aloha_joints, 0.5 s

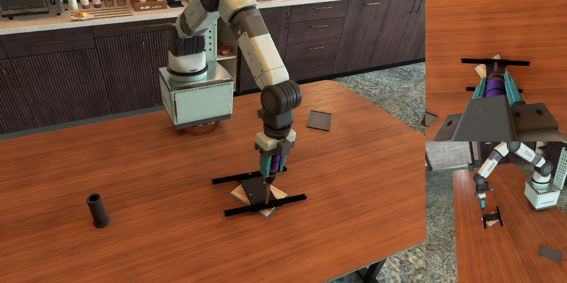R joints -3 48 7 86 -8 46 5, 552 45 934, 1 0 -100, 14 -99 0, 37. Camera 1099 -329 1505, -76 28 -59, 35 94 -1
[-0.052, 0.845, 0.128, 1.502, -0.132, 0.798, 0.089, 0.40]

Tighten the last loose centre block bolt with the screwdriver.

[-0.053, 0.851, 0.125, 1.507, -0.134, 0.790, 0.091, 0.00]
